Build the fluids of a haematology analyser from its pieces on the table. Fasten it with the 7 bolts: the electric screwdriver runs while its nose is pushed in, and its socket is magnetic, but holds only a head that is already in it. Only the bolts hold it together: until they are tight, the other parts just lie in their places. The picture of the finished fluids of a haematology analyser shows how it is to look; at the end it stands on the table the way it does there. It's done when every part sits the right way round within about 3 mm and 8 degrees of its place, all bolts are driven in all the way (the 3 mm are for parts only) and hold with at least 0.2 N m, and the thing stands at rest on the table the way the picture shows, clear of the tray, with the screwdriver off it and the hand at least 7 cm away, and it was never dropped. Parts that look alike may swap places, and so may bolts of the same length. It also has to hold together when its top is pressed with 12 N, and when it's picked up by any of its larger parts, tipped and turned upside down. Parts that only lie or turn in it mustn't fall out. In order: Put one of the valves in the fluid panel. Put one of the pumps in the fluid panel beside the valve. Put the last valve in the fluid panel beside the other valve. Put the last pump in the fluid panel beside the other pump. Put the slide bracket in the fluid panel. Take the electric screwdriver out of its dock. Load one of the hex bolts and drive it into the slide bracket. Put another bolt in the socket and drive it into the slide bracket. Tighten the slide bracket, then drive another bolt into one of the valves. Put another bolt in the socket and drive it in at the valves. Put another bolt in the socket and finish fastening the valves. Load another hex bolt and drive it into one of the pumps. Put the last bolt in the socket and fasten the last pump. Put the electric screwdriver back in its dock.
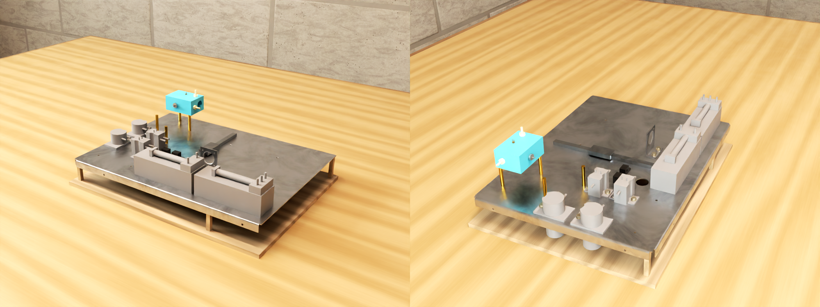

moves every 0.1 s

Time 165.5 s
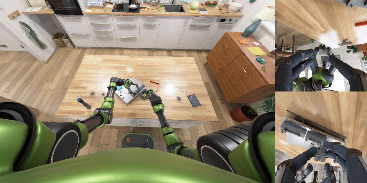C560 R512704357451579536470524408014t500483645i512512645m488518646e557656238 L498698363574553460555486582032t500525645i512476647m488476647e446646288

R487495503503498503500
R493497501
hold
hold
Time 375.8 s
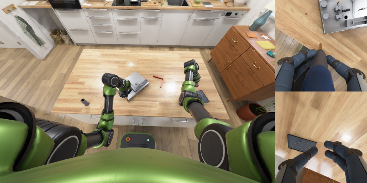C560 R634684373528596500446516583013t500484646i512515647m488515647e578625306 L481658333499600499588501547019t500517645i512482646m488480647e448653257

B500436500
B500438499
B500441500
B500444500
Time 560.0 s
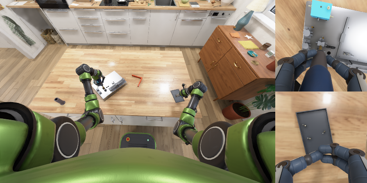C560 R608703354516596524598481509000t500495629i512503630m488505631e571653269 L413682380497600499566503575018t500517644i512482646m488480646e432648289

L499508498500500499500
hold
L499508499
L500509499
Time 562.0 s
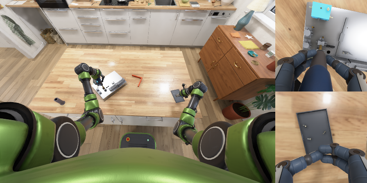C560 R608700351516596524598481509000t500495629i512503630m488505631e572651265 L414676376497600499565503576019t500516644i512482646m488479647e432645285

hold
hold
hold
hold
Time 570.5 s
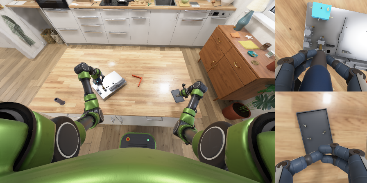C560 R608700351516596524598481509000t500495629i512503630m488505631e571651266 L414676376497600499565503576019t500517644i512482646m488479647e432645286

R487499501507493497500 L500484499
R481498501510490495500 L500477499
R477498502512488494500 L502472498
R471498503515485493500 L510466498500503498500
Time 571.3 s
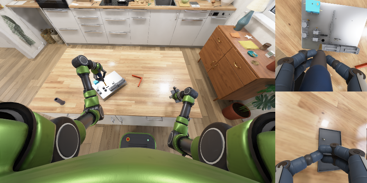C560 R590699355516580558586460531000t500495628i512503630m488505631e561655250 L425659376503600499572498569019t500517644i512482646m488479647e433643290

R461499506522478490500 L564492494500512491500
R461499505522478490500 L565496493500512491500
R462499506522478490500m500495497 L565497494500512492500
R462500506522478490500i500497499 L565498493500512491500
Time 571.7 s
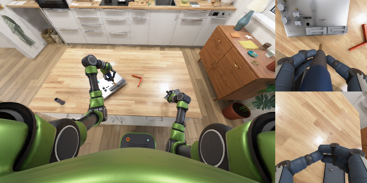C560 R578698358508563578573443538000t500495628i512503630m488505631e556655239 L444658374512599498580491560019t500517644i512482646m488479647e439644289

R461500507522478490500 L566499494500512491500
R461500507522478490500 L566499493500512491500
R462499507522479490500 L566500494500512492500
R463499507521479490500 L565500494500511492500
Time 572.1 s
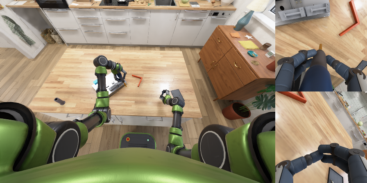C560 R563698362490537592552423537000t500495628i512503630m488505631e554655234 L470658372522597495587482546019t500516644i512482646m488479647e445645289

R464499507520479490500 L564501494500511491500
R466499506519481491500 L564500494501511491500
R470499506517483492500 L564501494501512491500
R474499505515485493500m500494496 L563500494501511492500
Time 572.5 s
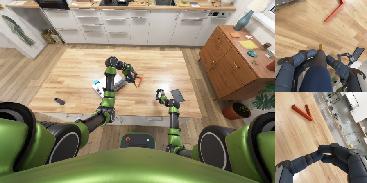C560 R550697365472518594535410528000t500495628i512503630m488505631e555655234 L493658370531595492590474534019t500516644i512482646m488479647e451644290

R478499504512487494500 L560499494500511492500
R483499503510490495500 L554498494500510493500
R487499502507492496500 L547498495500508493500
R489499501506494497500 L538498495500507494500
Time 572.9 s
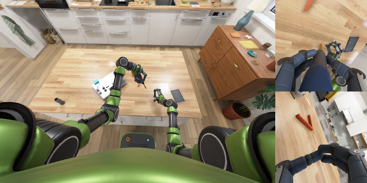C560 R543697366460509591525405520000t500495628i512503630m488505631e555655236 L512659368537592487591466523019t500516644i512482646m488479647e457642292

R490499501505494498500 L531498496501505495500
R490499501505494498500t500504498 L525497497501505496500
R491499501505495497500 L521498497501504497500
R494498501504497498500 L513498498
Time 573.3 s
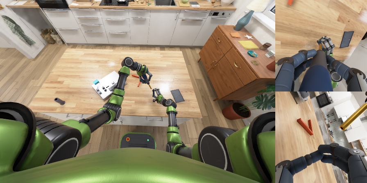C560 R540697367454504589521404516000t500495628i512503630m488505631e556655238 L522658368541590485591462517019t500516644i512482646m488479647e460641293

L506498498500501499500
hold
R499499499 L499498499
hold
hold
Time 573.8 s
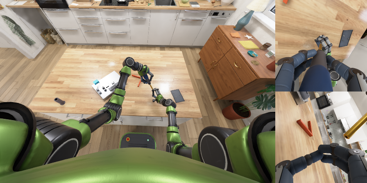C560 R539697367453503588520403514000t500495628i512503630m488505631e556655238 L524658367542590485591461516019t500516644i512482646m488479647e461641294

hold
hold
Lt500472486
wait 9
Lm500528488
hold
hold
Rm500494495
hold
hold
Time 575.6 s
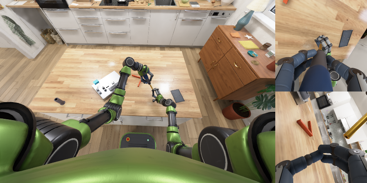C560 R539697367453503588521403514000t500495629i512503630m488505631e556655238 L524658367542590485591461516019t500516644i512482646m488479647e461641294

hold
hold
hold
hold
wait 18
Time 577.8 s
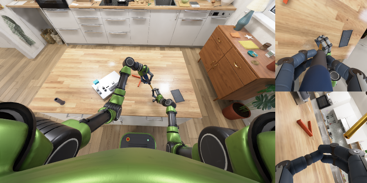C560 R539697367453503588521403514000t500495629i512503630m488505631e556655238 L524658367542590485591461516019t500516644i512482646m488479647e461641294

L500499501500501500500
L501502507499505500500
L502505514498508499500
L503509520497511499500
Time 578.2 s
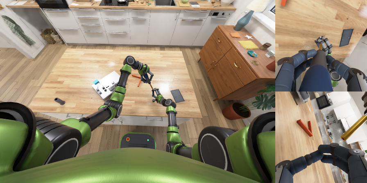C560 R539697367453503588521403514000t500495628i512503630m488505631e556655238 L525660371541589481591460511019t500516644i512482646m488479647e461639297

L503509521497512499500
L503508519497512499500
L503507516498510499500
L502505513498508500500
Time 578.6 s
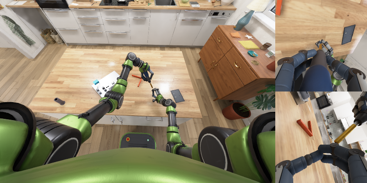C560 R539700369453503588521403514000t500495628i512503630m488505631e555658240 L526666379539588472591459500019t500516644i512482646m488479647e464632311

L502503510499506500500
hold
Rm500493495
L499499499
Rt500503498
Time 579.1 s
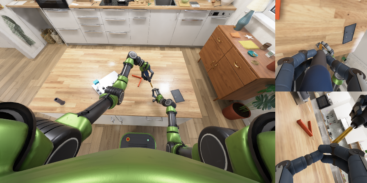C560 R539700369453503588521403514000t500495629i512503630m488505631e555658240 L527667382538588470591460496019t500516644i512482646m488479647e465627316

hold
hold
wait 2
Rt500504499
hold
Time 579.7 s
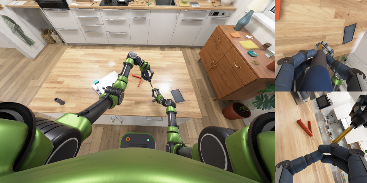C560 R539700369453503588521403514000t500495629i512503630m488505631e555658240 L527667382538588470591460497019t500516644i512482646m488479647e465627316

hold
Rt500504498
Ri500497498
hold
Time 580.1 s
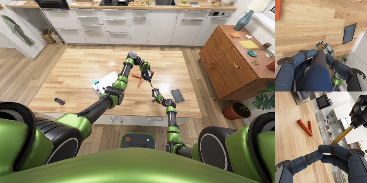C560 R539700369453503588521403514000t500495629i512503630m488505631e556658240 L527667382538588470591460497019t500516644i512482646m488479647e465627316

hold
hold
hold
Li500523490
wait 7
Lm500528487
hold
Rm500493496
hold
hold
L500502498
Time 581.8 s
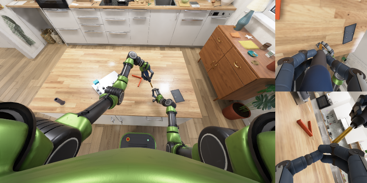C560 R539700369453503588521403514000t500495629i512503630m488505631e555658240 L527667382538588470591460497019t500516644i512482646m488479647e465627316

L502507497
L503510496
L504510496
L504509496
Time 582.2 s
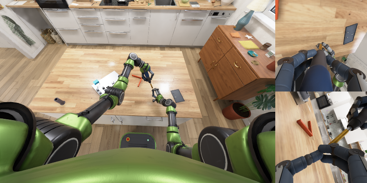C560 R539700369453503588521403514000t500495629i512503630m488505631e556658240 L528670381538588470591460497019t500516644i512482646m488479647e466627315

L503507496
L502505497
L501503497
hold
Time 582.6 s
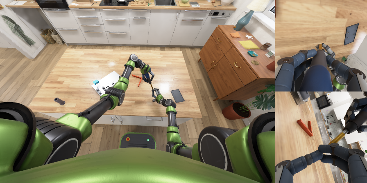C560 R539700369453503588521403514000t500495629i512503630m488505631e555658240 L529673380538588470591460497019t500516644i512482646m488479647e466628315

L500500498
hold
hold
L499499499
Lt500473486
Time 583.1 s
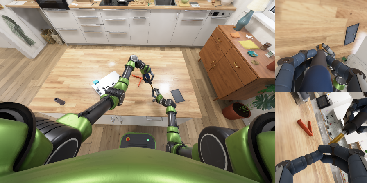C560 R539700369453503588521403514000t500495629i512503630m488505631e555658240 L529674380538588470591460497019t500516644i512482646m488479647e466628314

L500499498
hold
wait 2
L500499499
hold
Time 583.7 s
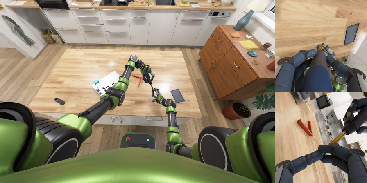C560 R539700369453503588521403514000t500495629i512503630m488505631e555658240 L529674380538588470591460497019t500517644i512482646m488479647e466628314

L501498499
hold
L500498498
L499499498
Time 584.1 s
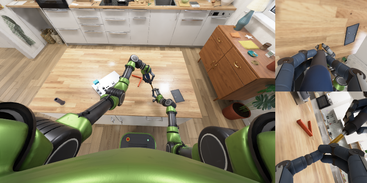C560 R539700369453503588521403514000t500495629i512503630m488505631e555658240 L530674380537588470592460496019t500516644i512482646m488479647e466628314

hold
hold
L499499499
hold
L499499499
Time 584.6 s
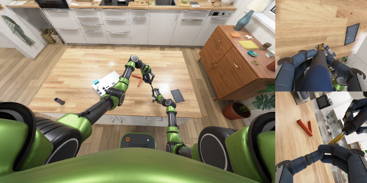C560 R539700369453503588521403514000t500495629i512503630m488505631e555658240 L529674380537588470591460496019t500516644i512482646m488479647e466628314

hold
L499497499
L498496500
L497493501
L495490502
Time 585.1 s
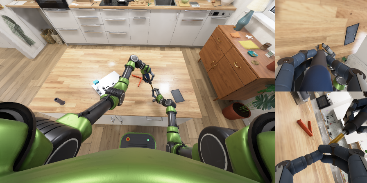C560 R539700369453503588521403514000t500495629i512503630m488505631e555658240 L529673380538588470591460497019t500517644i512482646m488479647e466628314

L493485500501500500500
L491481497502500500500
L491479491503499500500
L491477484505498500500
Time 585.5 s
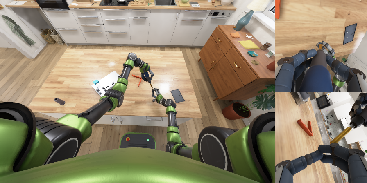C560 R539700369453503588521403514000t500495629i512503630m488505631e555658240 L526667379538588473591460496019t500517644i512482646m488479647e465630313

L491479480505498500500
L492480480505498500500
L494486486
L497492492502499500500
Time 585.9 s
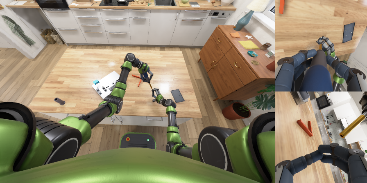C560 R539697367453503588521403514000t500495629i512503630m488505631e556655238 L524659371538590478592460496019t500517644i512482646m488479647e463634303

hold
hold
hold
hold
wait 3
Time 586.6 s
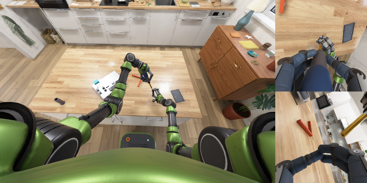C560 R539697367453503588521403514000t500495629i512503630m488505631e556655238 L524659371538590479592460496019t500517644i512482646m488479647e462635302

hold
hold
hold
hold
hold
hold
hold
hold
hold
hold
hold
hold
Lt500473487
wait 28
L502499502498496503500
L505501505495491507500
L508502509492487511500
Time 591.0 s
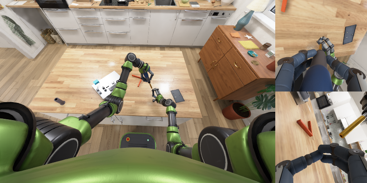C560 R539697367453503588520403514000t500495629i512503630m488505631e556655238 L525660372535591478593464503019t500517644i512482646m488480647e463634303

L510503510490484513500
L511503512489483514500
L512503511489482515500
L511503512490482515500
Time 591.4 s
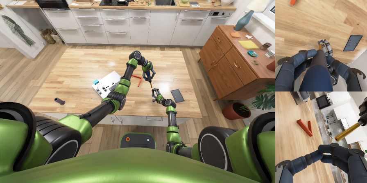C560 R539700369453503588521403514000t500495629i512503630m488505631e555658240 L529664379525592471595483526019t500517644i512482646m488480647e468632309

L511503511490482515500
L511503511490482515500
L511503512489482515500
L511503512490483515500
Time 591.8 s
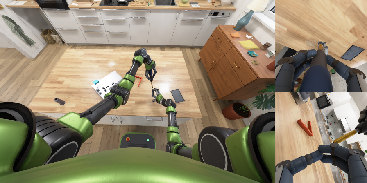C560 R539700369453503588521403514000t500495629i512503630m488505631e555658240 L532666383515592463588504547019t500517644i512482646m488480647e474624315

L510503512490483515500
L510503511491484513500
L508502509492486512500
L506501507494488510500
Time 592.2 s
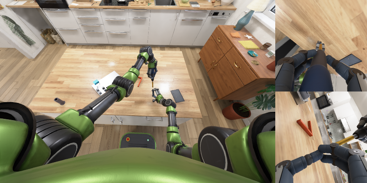C560 R539700369453503588521403514000t500495629i512503630m488505631e555658240 L536668387508589454576524560019t500517644i512482646m488480646e480612322

L505500505495490508500
L504500503497493505500
hold
L499498499500499501500
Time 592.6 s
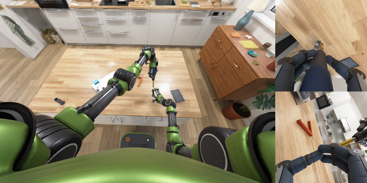C560 R539700369453503588521403514000t500495629i512503630m488505631e555658240 L537668388507587451570531565019t500517644i512482646m488480646e484601326

hold
hold
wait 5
L499498498
hold
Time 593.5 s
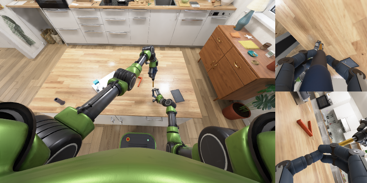C560 R539700369453503588521403514000t500495629i512503630m488505631e555658240 L537668388506587451570531565019t500517644i512482646m488480646e484601326

hold
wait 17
L499499498
L499503496
L500507495
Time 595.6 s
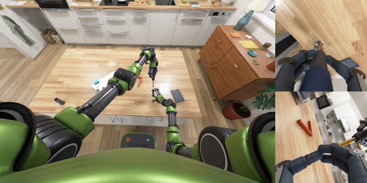C560 R539700369453503588521403514000t500495629i512503630m488505631e555658240 L537669388506587451570531565019t500517644i512482646m488480646e484601326

L500510493
L500509493
L500507493
L499505494
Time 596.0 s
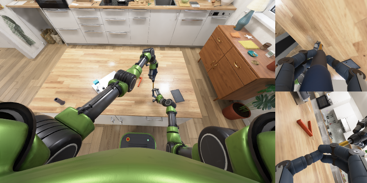C560 R539700369453503588521403514000t500495629i512503630m488505631e555658240 L538672386506587451570531565019t500517644i512482646m488480646e484603325

L499503495
L499502496
L499500497
L499500497
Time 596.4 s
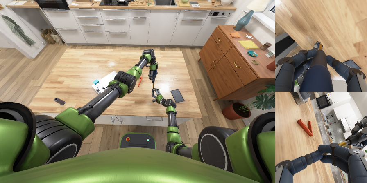C560 R539700369453503588521403514000t500495629i512503630m488504631e555658240 L538674385506587451570531565019t500517644i512482646m488480646e484604324

L499500497
hold
hold
L499499497
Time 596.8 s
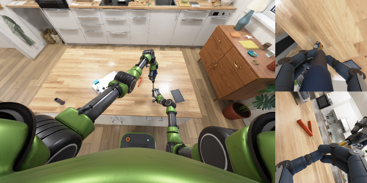C560 R539700369453503588521403514000t500495629i512503630m488504631e555658240 L538674385506587451570531565018t500517644i512482646m488480646e484604324

hold
L499499496
Rt500505497 Lt500472486
hold
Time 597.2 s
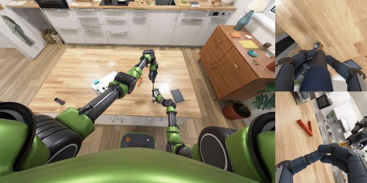C560 R539700369453503588521403514000t500495629i512503630m488504631e555658240 L538674385506587451570531565018t500517644i512482646m488480646e484605324

Rm500495496 L499500496
hold
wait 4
L498501497
hold
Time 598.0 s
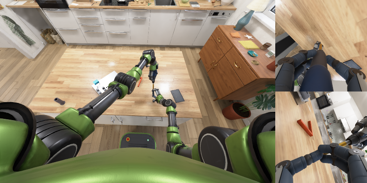C560 R539700369453503588521403514000t500495629i512503630m488504631e555658240 L538674385506587452570531565018t500517644i512482646m488480646e484606324

L498502498
hold
hold
hold
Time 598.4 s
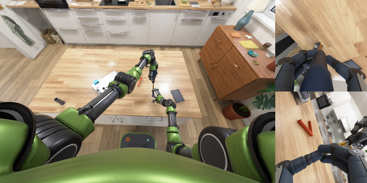C560 R539700369453503588521403514000t500495629i512503630m488504631e555658240 L538675385506587451570531565018t500517644i512482646m488480646e484605324

L498498498
L498496499
L498492501
L497488503501501499500
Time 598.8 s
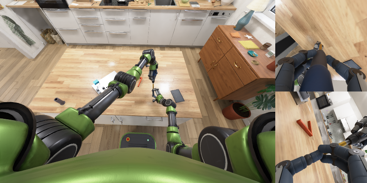C560 R539699369453503588521403514000t500495629i512503630m488504631e555658240 L538673385506587451570531565018t500517644i512482646m488480646e484605324

L495483502504504496500
Rm500494496 L492480498508508491500
L487481490512513487500
L484483482515516483500
